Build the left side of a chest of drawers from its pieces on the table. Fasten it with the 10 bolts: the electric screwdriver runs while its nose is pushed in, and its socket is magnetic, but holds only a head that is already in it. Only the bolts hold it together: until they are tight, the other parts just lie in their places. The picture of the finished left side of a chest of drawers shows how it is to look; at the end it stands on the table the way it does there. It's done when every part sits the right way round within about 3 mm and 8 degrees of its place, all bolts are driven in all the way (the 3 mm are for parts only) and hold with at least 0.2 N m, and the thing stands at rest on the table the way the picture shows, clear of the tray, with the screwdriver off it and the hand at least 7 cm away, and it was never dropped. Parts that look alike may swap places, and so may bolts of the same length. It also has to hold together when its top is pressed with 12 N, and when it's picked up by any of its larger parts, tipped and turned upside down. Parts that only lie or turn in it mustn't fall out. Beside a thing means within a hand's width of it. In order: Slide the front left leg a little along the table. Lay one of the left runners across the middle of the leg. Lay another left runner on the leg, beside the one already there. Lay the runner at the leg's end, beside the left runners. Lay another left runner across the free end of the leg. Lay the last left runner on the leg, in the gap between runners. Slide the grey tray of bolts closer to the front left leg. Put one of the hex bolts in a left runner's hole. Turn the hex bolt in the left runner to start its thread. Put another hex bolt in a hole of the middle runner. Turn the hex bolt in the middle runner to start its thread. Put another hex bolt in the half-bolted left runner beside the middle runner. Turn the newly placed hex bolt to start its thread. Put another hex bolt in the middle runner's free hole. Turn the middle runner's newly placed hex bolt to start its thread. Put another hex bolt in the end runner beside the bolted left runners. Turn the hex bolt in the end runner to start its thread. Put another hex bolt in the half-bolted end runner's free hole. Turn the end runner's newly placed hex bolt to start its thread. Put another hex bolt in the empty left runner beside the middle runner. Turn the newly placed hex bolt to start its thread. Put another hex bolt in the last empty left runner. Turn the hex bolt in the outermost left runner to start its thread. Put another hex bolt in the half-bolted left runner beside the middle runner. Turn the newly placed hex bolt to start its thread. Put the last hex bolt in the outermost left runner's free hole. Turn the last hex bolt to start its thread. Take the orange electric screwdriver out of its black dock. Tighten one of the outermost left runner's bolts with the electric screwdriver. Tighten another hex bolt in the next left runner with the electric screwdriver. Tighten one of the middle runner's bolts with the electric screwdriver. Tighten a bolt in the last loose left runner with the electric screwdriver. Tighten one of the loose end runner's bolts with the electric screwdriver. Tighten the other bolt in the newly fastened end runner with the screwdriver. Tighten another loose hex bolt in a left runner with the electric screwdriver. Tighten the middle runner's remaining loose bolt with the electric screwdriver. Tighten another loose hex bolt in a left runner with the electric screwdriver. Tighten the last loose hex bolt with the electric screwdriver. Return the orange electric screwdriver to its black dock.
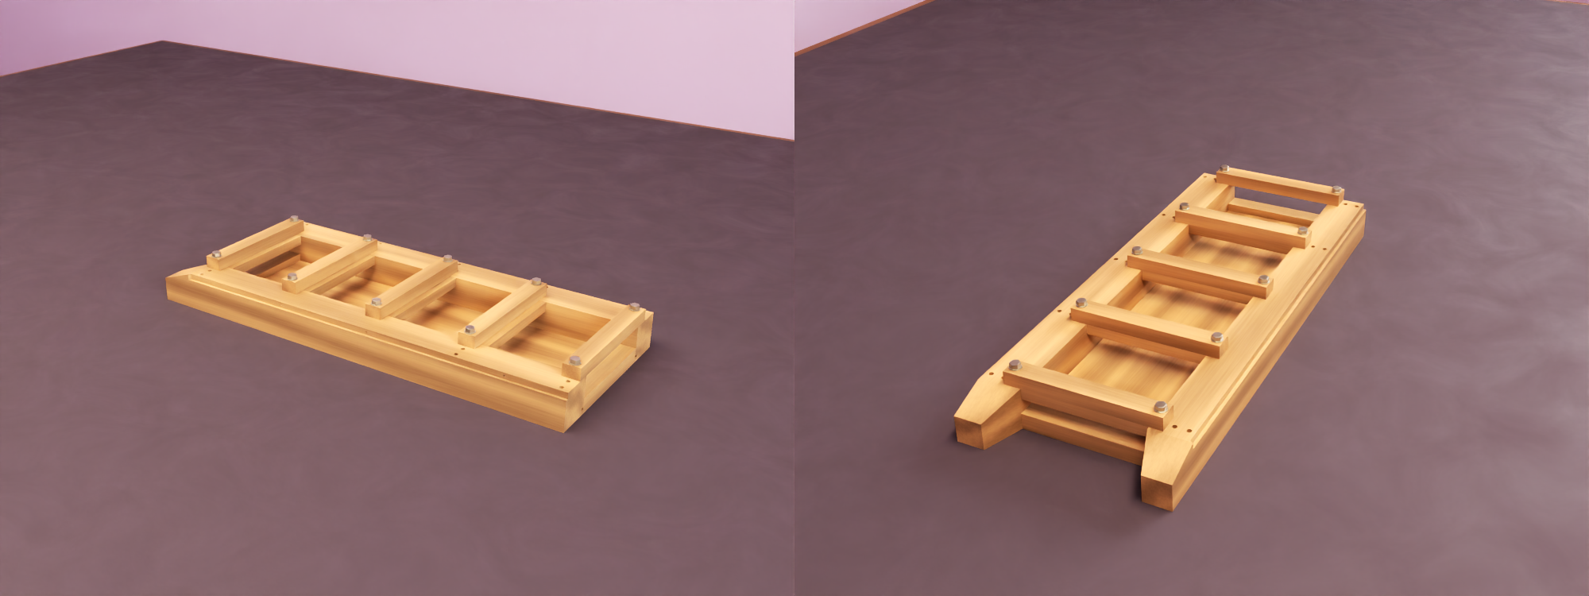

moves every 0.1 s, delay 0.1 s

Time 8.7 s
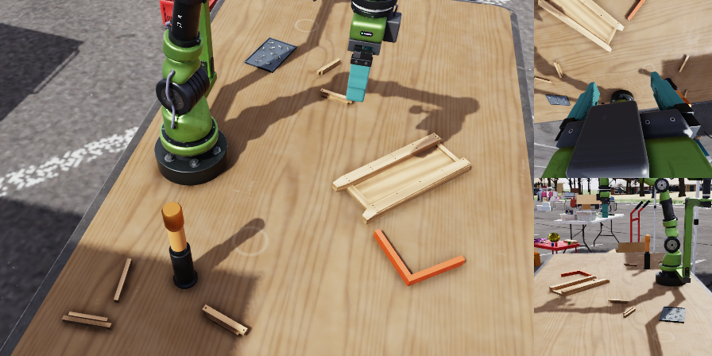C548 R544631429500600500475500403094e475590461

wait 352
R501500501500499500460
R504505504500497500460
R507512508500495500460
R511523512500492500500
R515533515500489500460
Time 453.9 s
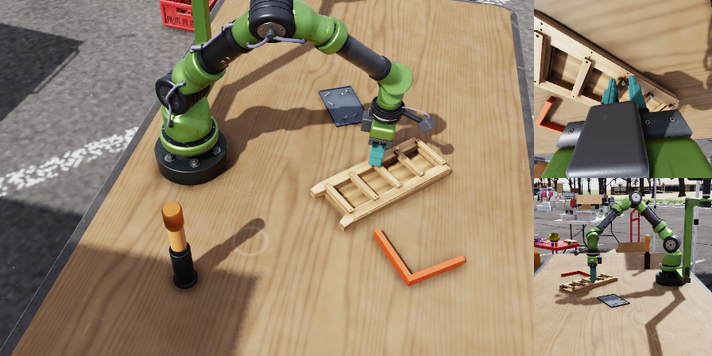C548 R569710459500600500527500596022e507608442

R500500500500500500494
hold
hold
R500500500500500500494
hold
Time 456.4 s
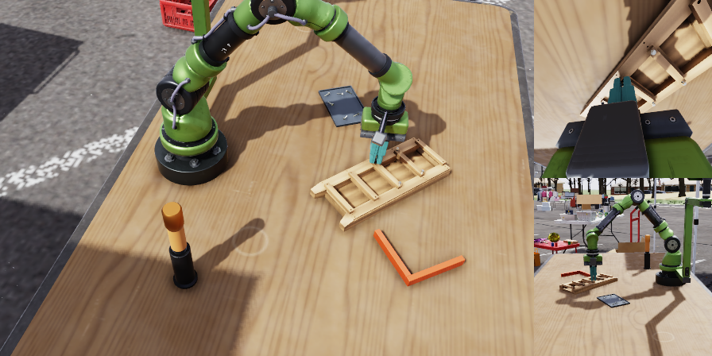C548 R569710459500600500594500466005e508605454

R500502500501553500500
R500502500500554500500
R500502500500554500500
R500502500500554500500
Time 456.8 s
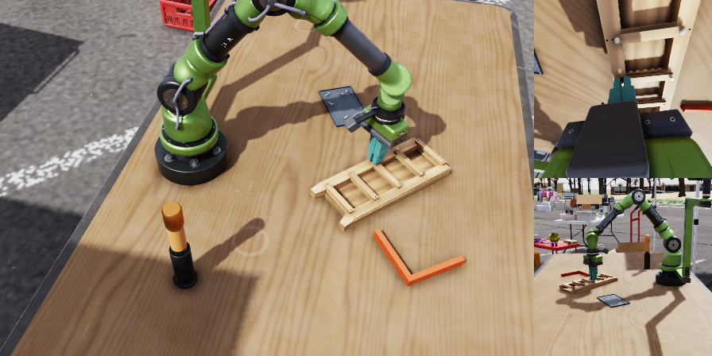C548 R569710459500600500541500409005e508604459

R500502500500554500500
R500502500500554500500
R500502500500554500500
R500503500500554500500
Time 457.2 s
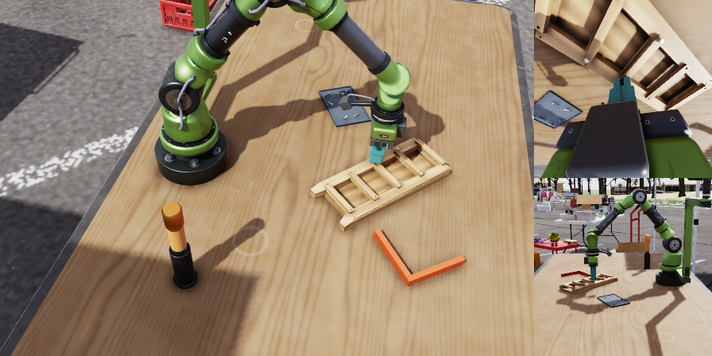C548 R569710459500600500463500407005e508604465

R500503500500554500500
R500503500500554500500
R500503500500554500500
R500503500500554500500
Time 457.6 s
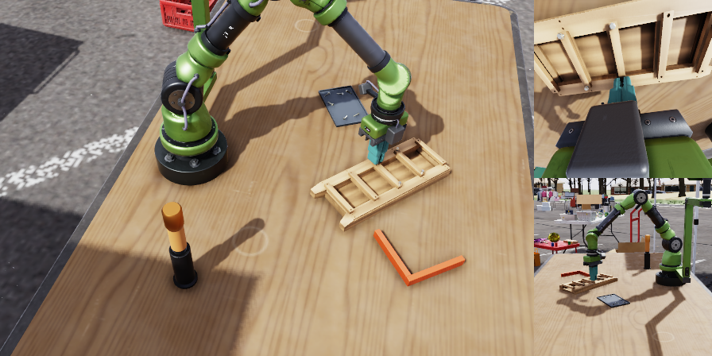C548 R569710459500600500407500462005e509604471

R500503500500554500500e502502510
R500503500500553500500
R500503499500553500500
R499503499500554500500
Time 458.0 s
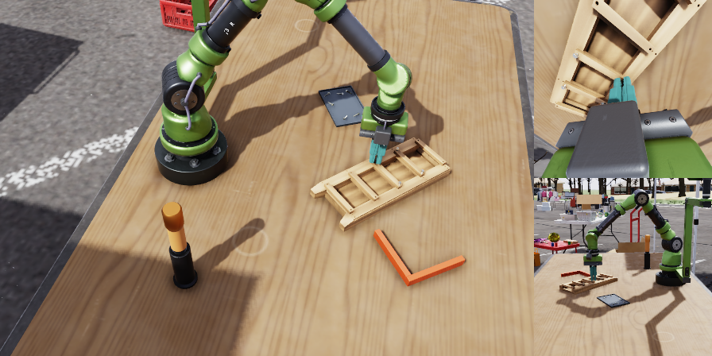C548 R569710459500600500408500540005e509605476

R500503499500554500500
R500503500500554500500
R500503499500554500500
R499503500500554500500
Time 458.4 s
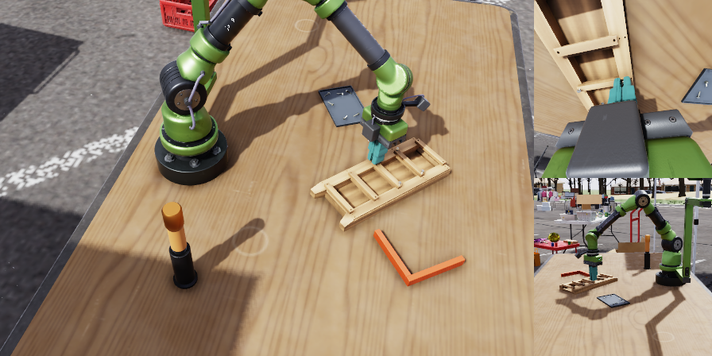C548 R569710459500600500466500594005e510607483

R499503500500554500500
R499503500500549501517
R499503500500530501500
hold
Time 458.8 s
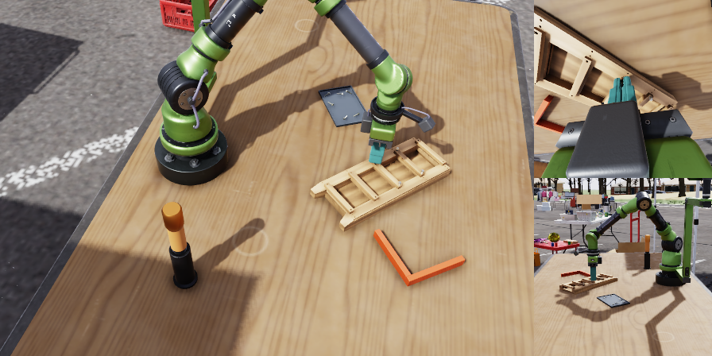C548 R569710459500600500537499593005e511610489

hold
hold
hold
hold
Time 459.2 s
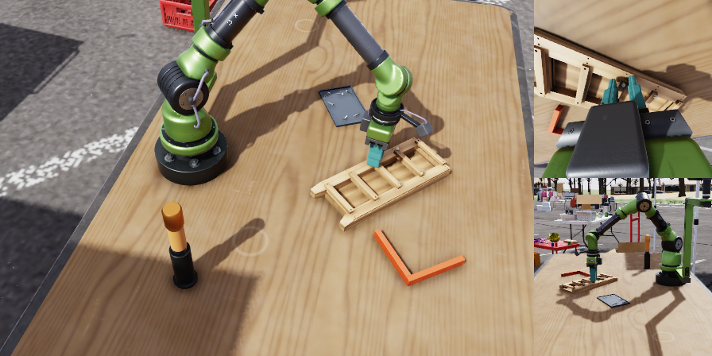C548 R568711459500600500540500592022e511610489

hold
hold
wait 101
R500499500
R500496500
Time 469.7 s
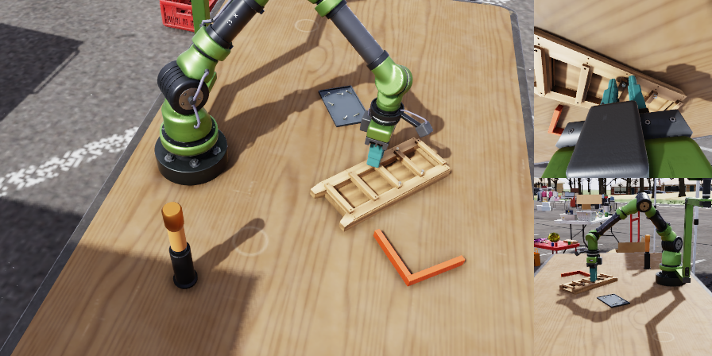C548 R568711459500600500540500592022e511610489

R500494501
R500492504499498502500
R499491510497494505491
R498493518496490508500
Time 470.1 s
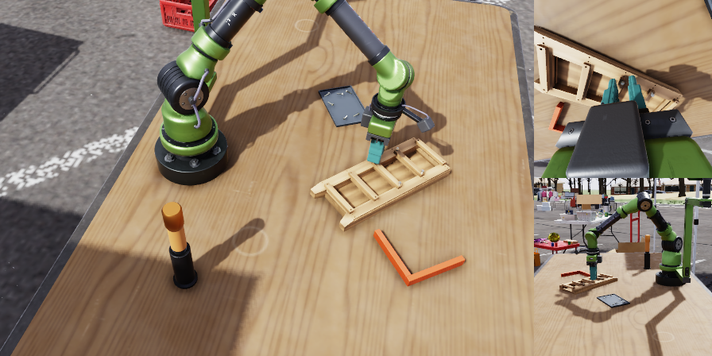C548 R568708461497600498536503593022e510610491

R497497525495487511500
R495500531495483514500
R495501536495481516500
R495501537496481517500
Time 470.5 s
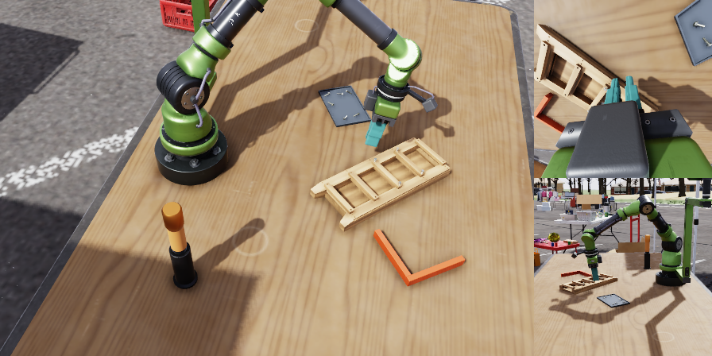C548 R567707474479597488511515598013e512615498

R495500537497481518500
R496500537498481519500
R497500537498482520500
R498501536499483521500
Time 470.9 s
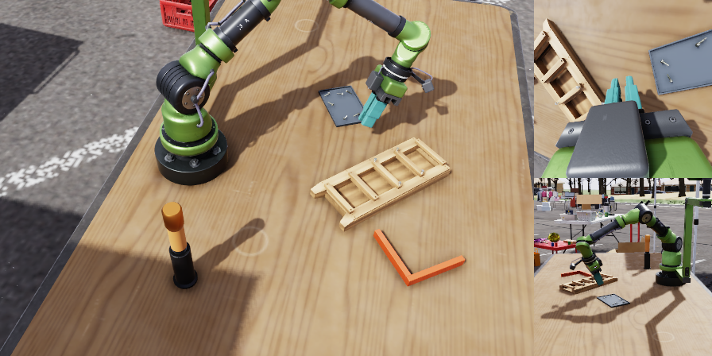C548 R565707490457587475478517596013e518626503

R498503536501484521500
R498507532501486519500
R498511527501488517500
R499513518502491513500
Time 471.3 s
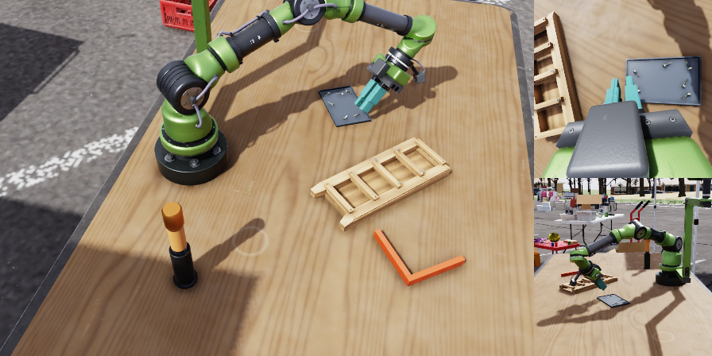C548 R565709504441572464454506588013e527646505

R499513511502495508500
R499509505501498504500
R500505502
R500502501
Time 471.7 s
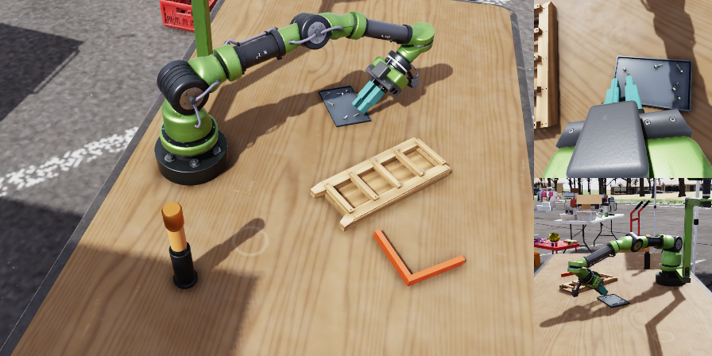C548 R565714508437568463449500586013e529655504

hold
R500500500
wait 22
R500501500
R500503500
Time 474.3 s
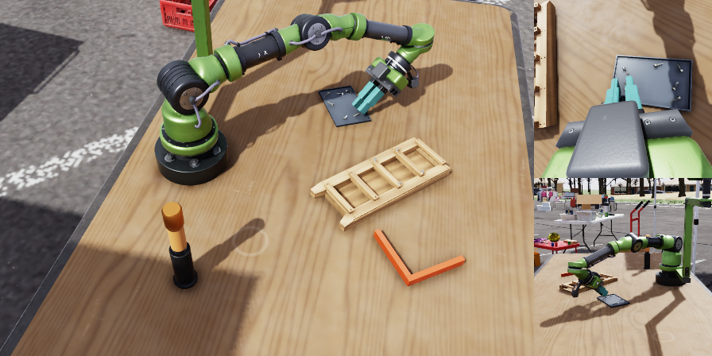C548 R565714508437569463449500586013e529655504

R499505501
R499506501
R500505500
R500504500
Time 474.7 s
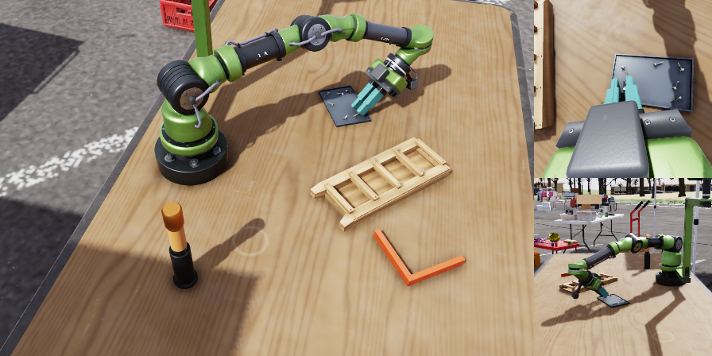C548 R564716508437568463449500586013e529657505

hold
R500501500500500501496
hold
R500500500500500500496
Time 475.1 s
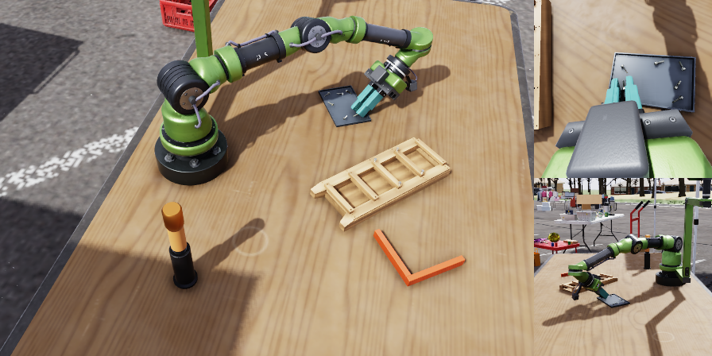C548 R565717508437568463449500586013e530658504

hold
R500500500500500500497
hold
hold
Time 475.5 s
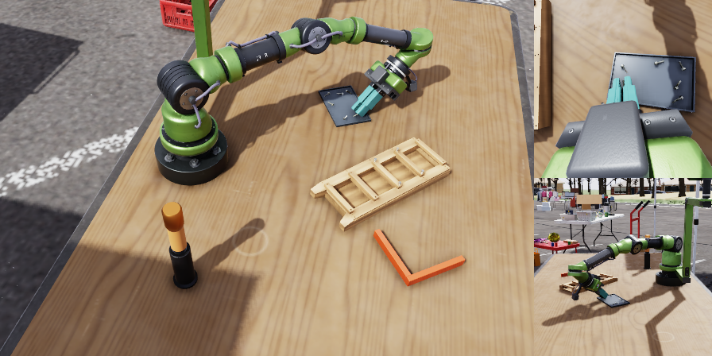C548 R564717508437568463449500586007e530658504

hold
hold
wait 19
R500497500
R501494499500500499500
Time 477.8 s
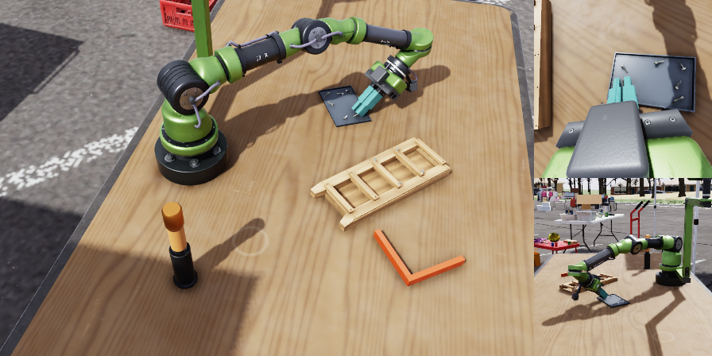C548 R564717508437568463449500586006e530658504

R503489496502500496500e494480505
R507483492505500492500
R514480486509499486500
R520480480512499481500
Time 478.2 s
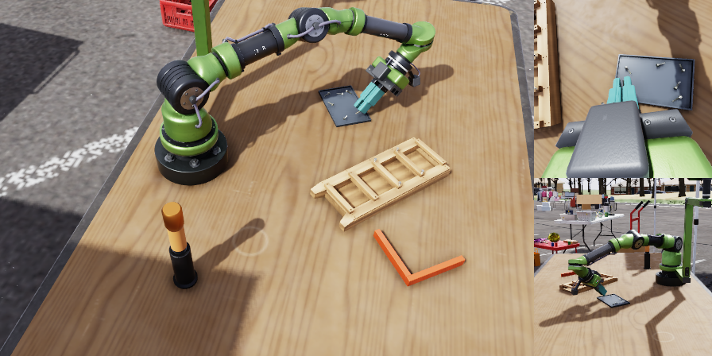C548 R567711505443575466449500586006e526644505

R526484474514500478500
R531489468515500476500
R533494465515499475500
R534497463515499474500
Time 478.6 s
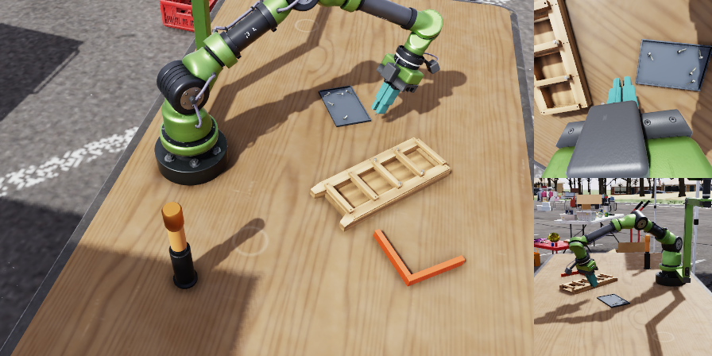C548 R578705493472595484449499586006e520623497

R535498462515499474500
R534499462514499474500
R533500464514498474500
R533501464515498474500
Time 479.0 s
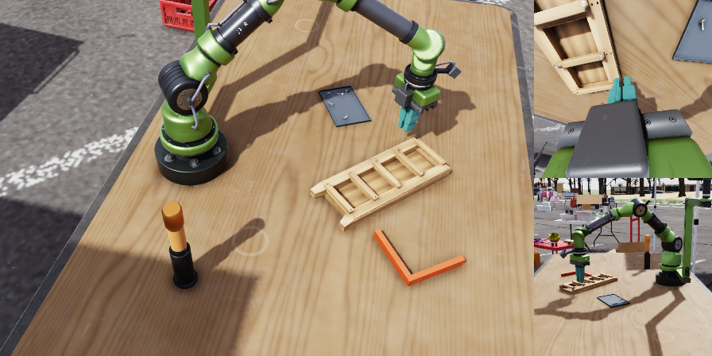C548 R592704476511599506448501586006e517613483

R531502466514499476500
R527503469512499479500
R521504476509499483500
R515507483506499488500
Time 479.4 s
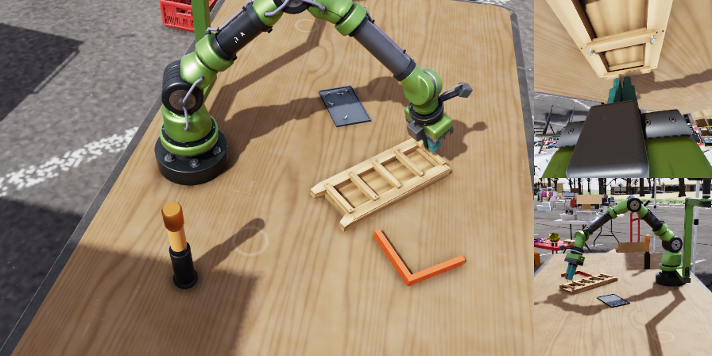C548 R604705462542587524448502585006e518612464

R508507491503499493500
R503505496
R500503500
hold
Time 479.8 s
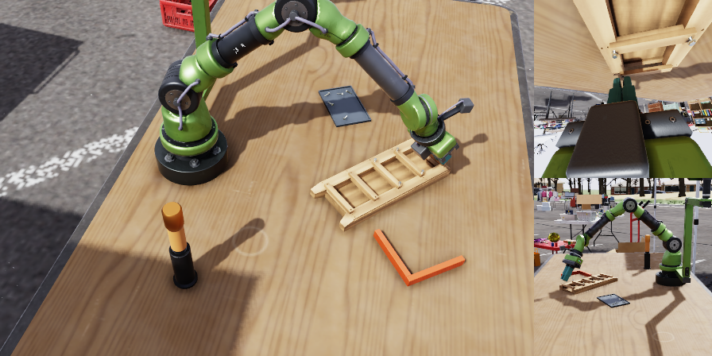C548 R607708458550582528447503585006e519614459

R500500500
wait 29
R500501500
hold
R500502499
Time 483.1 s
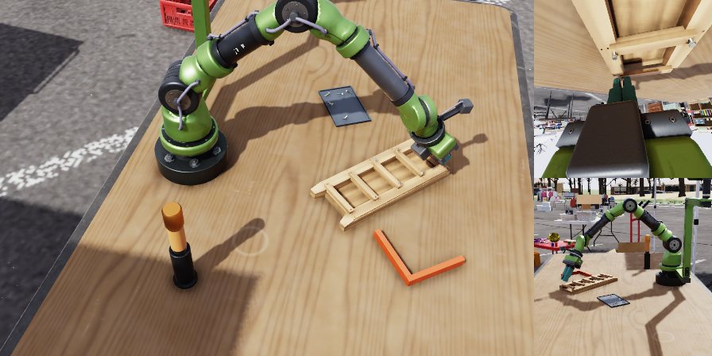C548 R607708459550582528447503585006e519614459

R500503499
R500504499
R500503500
R500503500
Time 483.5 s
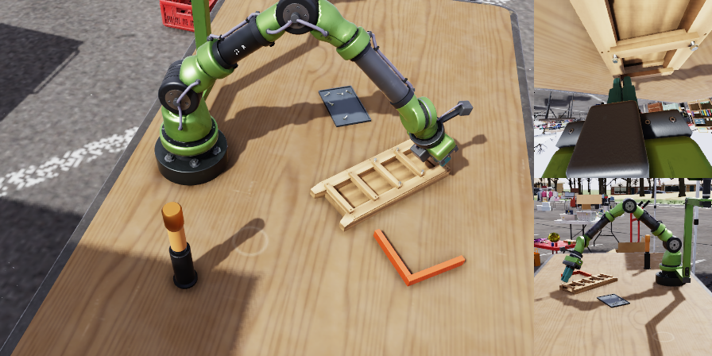C548 R607709458550582528447503585006e519615459

hold
hold
hold
hold
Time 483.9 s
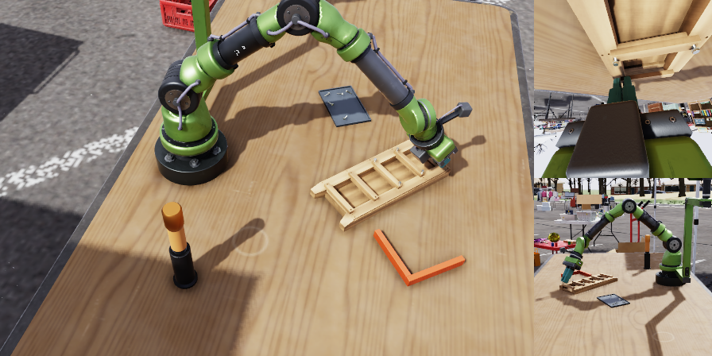C548 R607710458550582528447503585006e519615458

hold
hold
hold
hold
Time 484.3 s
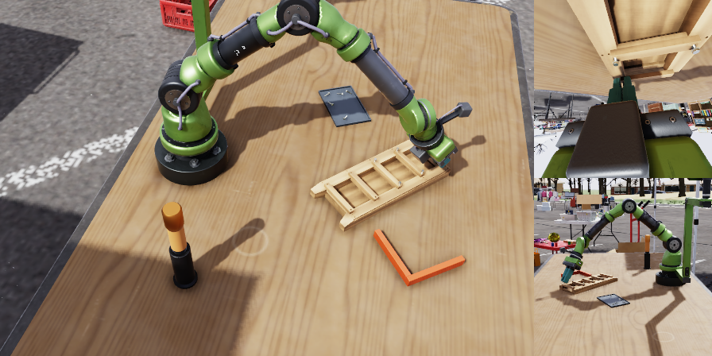C548 R607710458550582528447503585006e519615458

hold
hold
hold
hold
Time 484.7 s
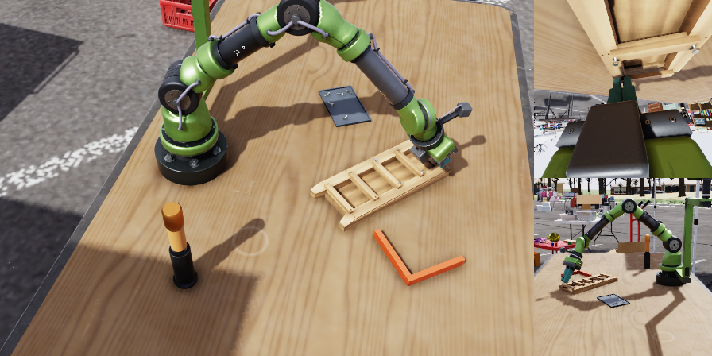C548 R607710458550582528447503585006e519615458

hold
hold
hold
hold
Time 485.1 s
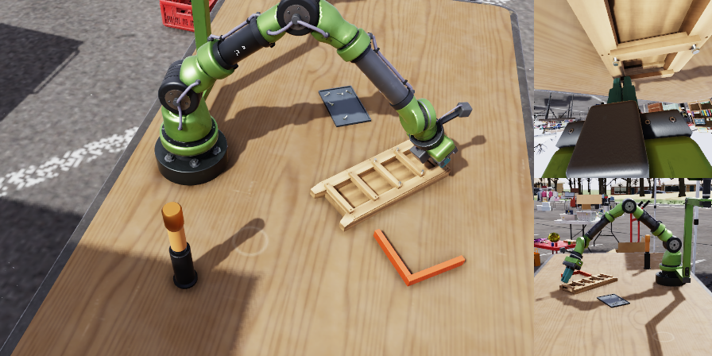C548 R607710458550582528447503585006e519615458

hold
hold
hold
hold
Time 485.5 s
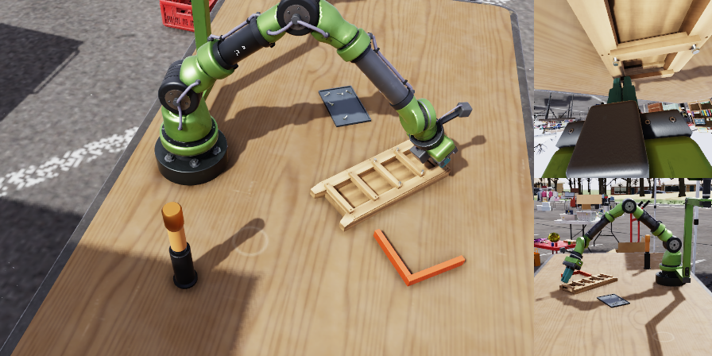C548 R607710458550582528447503585006e519615458

hold
hold
hold
R500501500
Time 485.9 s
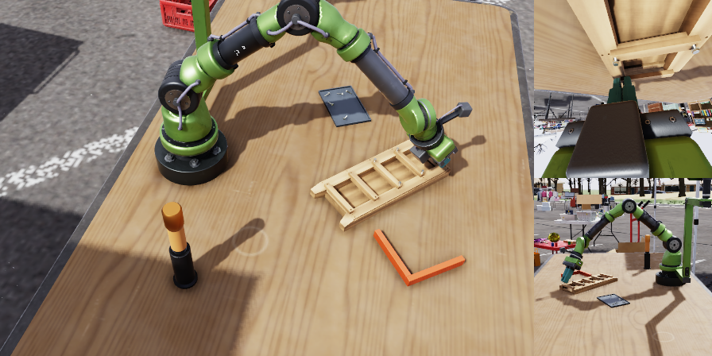C548 R607710458550582528447503585006e519615458

hold
R501502501
R501503501
R501503501
